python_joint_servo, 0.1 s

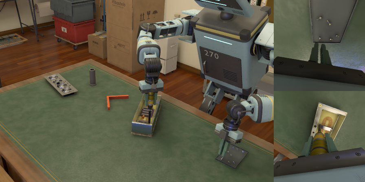R joints 118 15 -104 71 -82 78 -8, 584 -81 144, 0 0 -100, 89 -46 0, 33. L joints 77 54 -67 101 55 -76 38, 538 322 43, 27 3 -96, 12 99 7, 8. Torso joints 425. Base. Camera 1550 775 918, -62 -62 -48, -71 70 2
right.servo_j([2.059, 0.263, -1.819, 1.241, -1.440, 1.370, -0.136])
right.gripper.move(0.033)
left.servo_j([1.349, 0.935, -1.163, 1.755, 0.961, -1.333, 0.659])
left.gripper.move(0.008)
torso.move(0.425)
base.move(0.000, 0.000, 0.000)

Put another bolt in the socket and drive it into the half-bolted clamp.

right.servo_j([2.057, 0.262, -1.820, 1.240, -1.440, 1.369, -0.136])
right.gripper.move(0.000)
left.servo_j([1.350, 0.934, -1.163, 1.754, 0.963, -1.334, 0.658])
left.gripper.move(0.018)
